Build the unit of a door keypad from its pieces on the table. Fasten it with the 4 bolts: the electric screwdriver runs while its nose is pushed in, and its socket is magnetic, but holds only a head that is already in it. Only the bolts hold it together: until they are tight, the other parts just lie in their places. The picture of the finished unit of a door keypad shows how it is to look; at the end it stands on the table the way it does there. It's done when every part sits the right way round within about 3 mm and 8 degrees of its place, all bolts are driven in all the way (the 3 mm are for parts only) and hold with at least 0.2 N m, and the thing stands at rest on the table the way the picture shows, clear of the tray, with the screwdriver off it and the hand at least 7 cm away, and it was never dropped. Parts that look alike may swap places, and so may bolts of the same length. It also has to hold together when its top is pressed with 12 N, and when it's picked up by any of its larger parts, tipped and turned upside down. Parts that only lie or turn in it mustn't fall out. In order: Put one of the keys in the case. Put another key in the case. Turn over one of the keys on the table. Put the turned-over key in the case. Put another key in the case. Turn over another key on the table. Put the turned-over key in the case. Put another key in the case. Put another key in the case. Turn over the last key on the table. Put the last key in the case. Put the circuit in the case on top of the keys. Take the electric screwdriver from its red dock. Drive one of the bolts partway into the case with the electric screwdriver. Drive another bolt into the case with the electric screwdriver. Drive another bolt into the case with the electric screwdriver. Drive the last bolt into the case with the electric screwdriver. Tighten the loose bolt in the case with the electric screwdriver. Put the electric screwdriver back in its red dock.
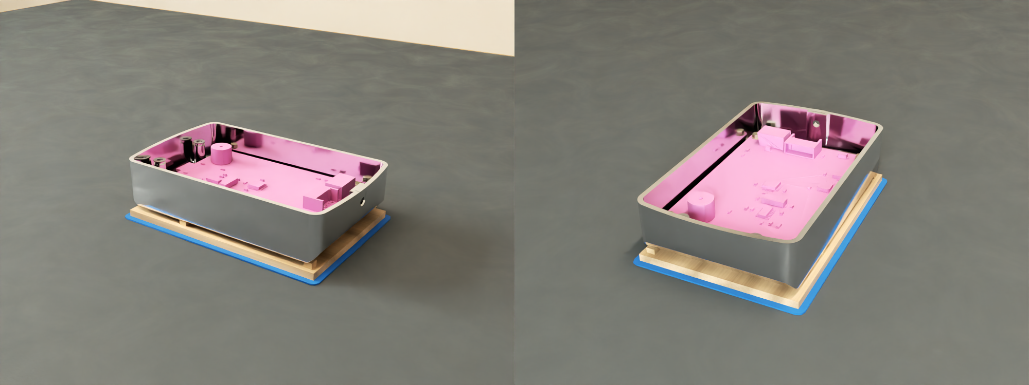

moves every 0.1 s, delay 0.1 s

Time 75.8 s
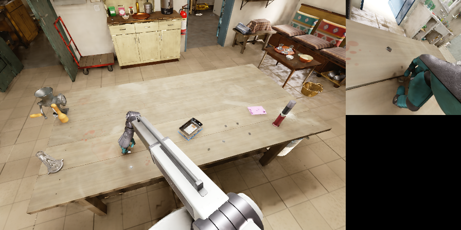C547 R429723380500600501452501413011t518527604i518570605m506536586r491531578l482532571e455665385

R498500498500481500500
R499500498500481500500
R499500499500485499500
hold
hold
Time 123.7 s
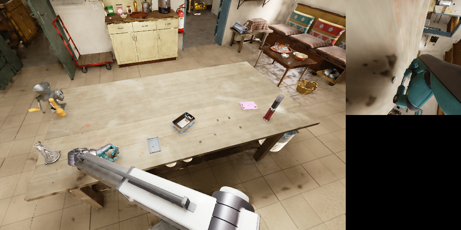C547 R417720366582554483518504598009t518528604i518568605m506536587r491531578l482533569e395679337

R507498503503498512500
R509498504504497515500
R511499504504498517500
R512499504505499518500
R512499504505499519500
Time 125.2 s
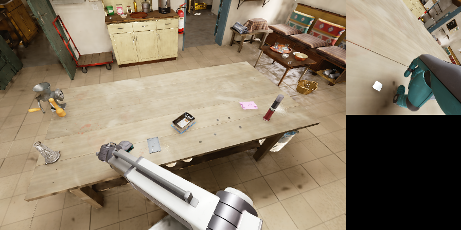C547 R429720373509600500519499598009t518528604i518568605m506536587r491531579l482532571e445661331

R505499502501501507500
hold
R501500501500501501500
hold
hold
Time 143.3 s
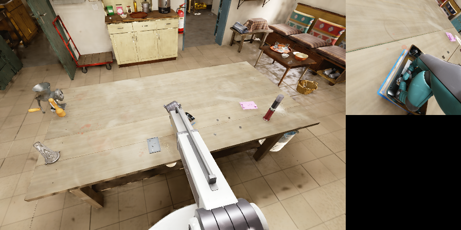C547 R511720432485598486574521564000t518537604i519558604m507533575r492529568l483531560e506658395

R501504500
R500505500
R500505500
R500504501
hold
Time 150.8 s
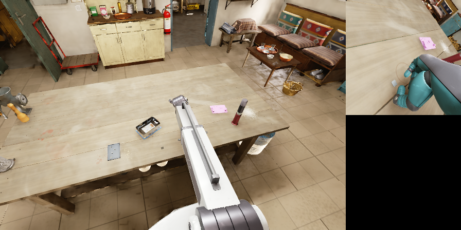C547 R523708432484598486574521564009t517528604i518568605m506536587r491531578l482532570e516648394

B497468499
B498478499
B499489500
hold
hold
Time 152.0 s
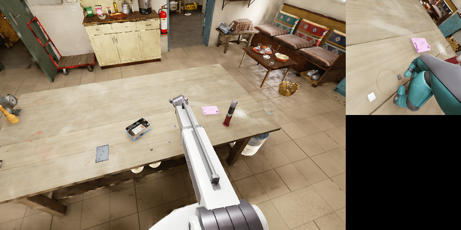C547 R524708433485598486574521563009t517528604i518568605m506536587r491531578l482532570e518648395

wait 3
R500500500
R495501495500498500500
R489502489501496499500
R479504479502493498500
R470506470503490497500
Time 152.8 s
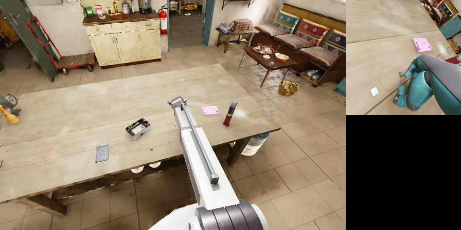C547 R521709430486598487572519566009t517528604i518568605m506536587r491531578l482532570e516648392

R465508463504489497500
R463510461504488497500
R462511461504487497500
R461511462504487497500
R461511462504487498500
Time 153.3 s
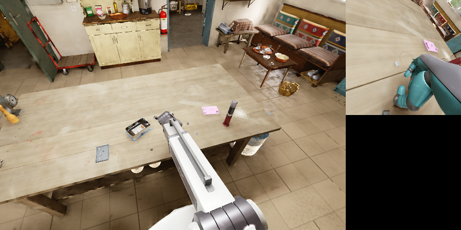C547 R502714410495600492557509582009t517528604i518568605m506536587r491531578l482532570e502653369

R462509462504488498500
R463508464504488498500
R465509466503488499500
R472507474502491500500
R482504482502494500500
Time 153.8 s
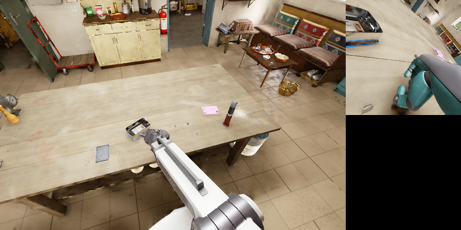C547 R482719391501600500537500593009t517528604i518568605m506536587r491531578l482532570e488658344

R492502492
R498501498
hold
hold
hold
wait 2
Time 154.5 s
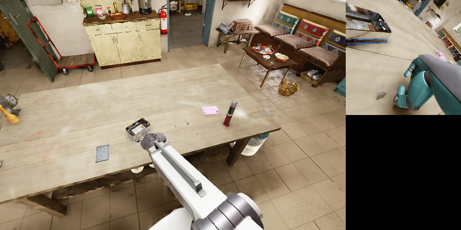C547 R479719388500600501535499594009t517528604i518568605m506536587r491531578l482532570e487659341

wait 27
Rt500499500i500501500
R500500501500498500500
R499500502500496500500t500499500
R498500504500492500500t500499500i500501500
R497500506500487500500
R497500507500483500500
R497501506500481500500
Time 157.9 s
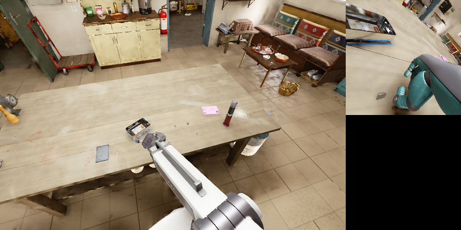C547 R478719390501600501521499598011t518526604i518569605m506536587r491531578l482532570e490659342

R497501505500481500500
R497500505500481501500
R497500505500481501500
R497500505500481500500
R497501504500481500500
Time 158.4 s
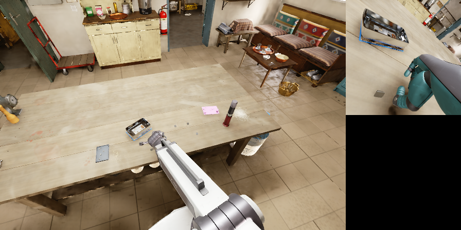C547 R476720392501600501486500599011t518526604i518569605m506536587r491531578l482532570e496659345

R497500504500480501500
R497500504499480501500
R497500504499481500500
R497501503500481500500
R497501503500481501500
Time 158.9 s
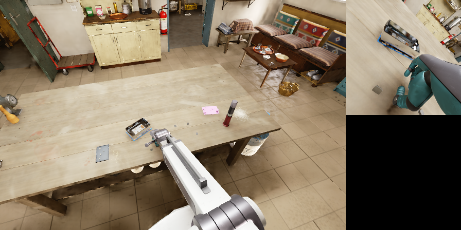C547 R474720394501600500452501588011t518526604i518569605m506536587r491531578l482532570e501659350

R497501503500480501500
R497501503500480500500
R497500502500481500500
R497500502499481500500
R497500502499480500500
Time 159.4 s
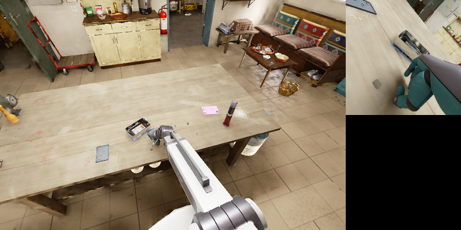C547 R472720395501600500425500566011t518526604i518569605m506536587r491531578l482532570e504660358

R498501502500480500500
R498501501500481501500
R498501501499481501500
R498500501499481500500
R498501501500481500500
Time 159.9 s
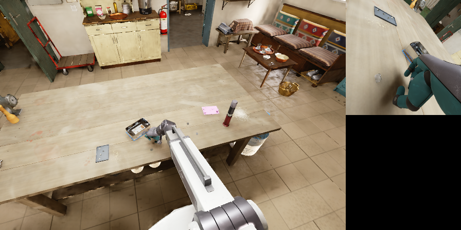C547 R471720395500600500406500535011t518526604i518569605m506536587r491531578l482532570e506660367

R498501500500481500500
R498500500499481500500
R498500500499481500500
R498500500499481500500
R498500500500481500500
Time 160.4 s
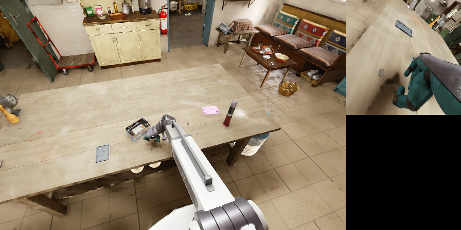C547 R470720395501600500400501505011t518526604i518569605m506536587r491531578l482532570e505661374

R499500500500481500500
R499501499499481500500
R499501498499481500500
R499501498500481500500
R499501498500481500500
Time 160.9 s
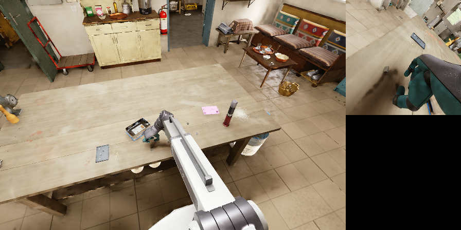C547 R469720394500600500406501467011t518526604i518569605m506536587r491531578l482532570e501662384

R499500498499481500500
R499500498499481500500
R499501498500481500500
R500501497500481500500
R500500496499480499500
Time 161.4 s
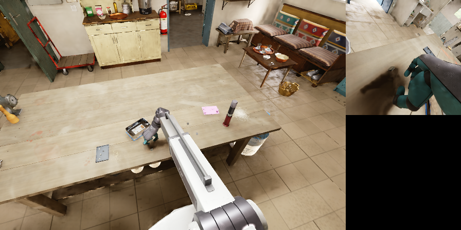C547 R468721392500600501421501439011t518526604i518569605m506536587r491531578l482532570e496662389

R499500496499481499500
R499500498499487500500
hold
hold
hold
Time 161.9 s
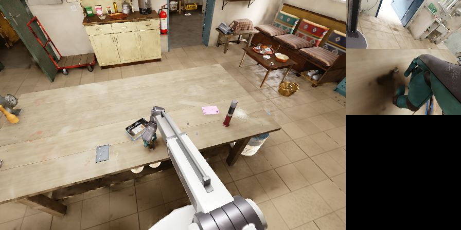C547 R468721391500600500439500421011t518526604i518569605m506536587r491531578l482532570e491663392

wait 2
R500500500500497500500
R500500498500490500500
R500500496500484500500
R500500495500481500500
R501500495500481500500
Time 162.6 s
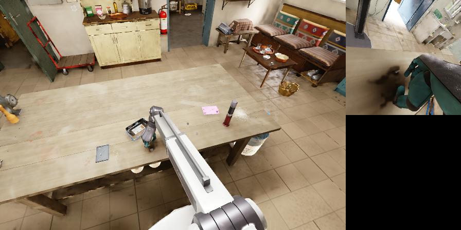C547 R468721390500600500450500414011t518526604i518569605m506536587r491531578l482532570e488663393

R501500495500481500500
R500500495500481500500
R501500495500481499500
R501501494500480499500
R501500494500480500500
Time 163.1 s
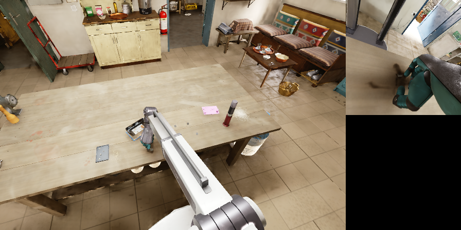C547 R468721386501600501486501401011t518526604i518569605m506536587r491531578l482532570e478663392

R501500494500481500500
R501500494500481500500
R501501494500482499500
R502502494499484499500
R501504495499487500500
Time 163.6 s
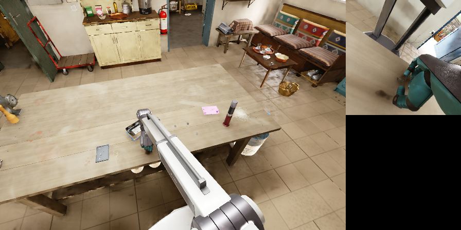C547 R468721383501600501520500402011t518526604i518569605m506536587r491531578l482532570e470663387

R501507498500492500500
R501508501500496500500
R500506503
R499503505
R499501506
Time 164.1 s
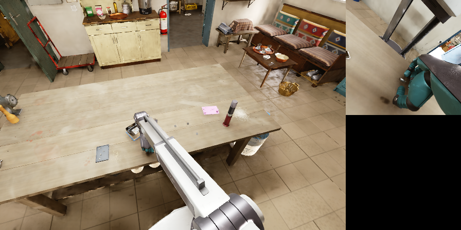C547 R468724382500600500531500405011t518526604i518569605m506536587r491531578l482532570e469666387

R499500506
R499498506
R499495504
R500492501
R499490494
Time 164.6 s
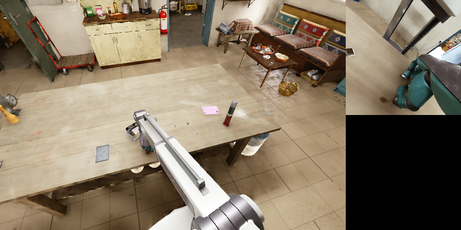C547 R467723385501600500531500405011t518526604i518569605m506536587r491531578l482532570e468665389

R498490485t500504499i500497499m500500499r500500498l500500499
R497492479t500507498i501493498m501498496r500499496l501499497
R498495479t501510497i502490496m501498496r500499496l502499496
R499498485500500500500t500498501i500502501m500501501r500500501l500501502
R499499493m500501503l500501502
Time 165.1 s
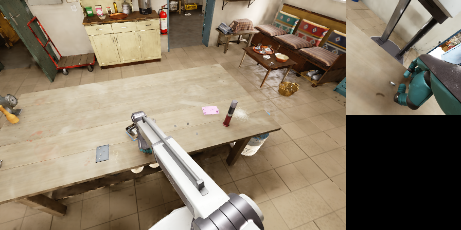C547 R466719377501600500531500405001t518533602i519563603m507534584r491531575l482531567e467661382

Rm500501503
Ri499502501m500501501l500500502
hold
hold
R501500500
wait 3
